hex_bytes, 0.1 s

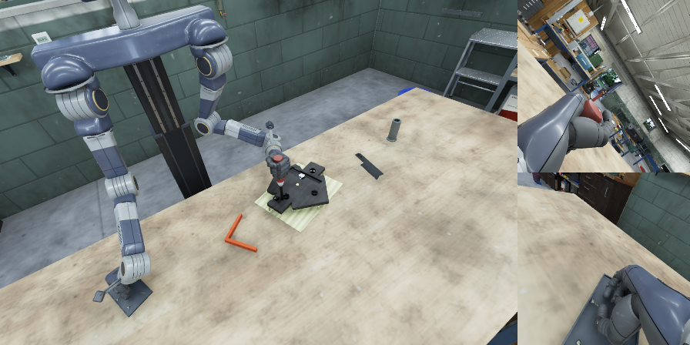R -579 830 333, -18 96 -23, -87 -4 50, 4, tips 18 33 106, 18 61 108, 7 43 74, -10 40 66, -21 39 59. L -37 569 603, -53 -13 -84, -85 10 52, 0, tips 36 -63 102, 19 -35 72, 6 -34 71, -9 -31 65, -22 -30 63. Base. Camera 829, -8 68 73, 99 12 0

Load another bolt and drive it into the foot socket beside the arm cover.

80080080080D81A806F3E8007F3805800800800800800800800800800800800800800800800800800800FE9800800800800800800800800800800800800800800800800800800
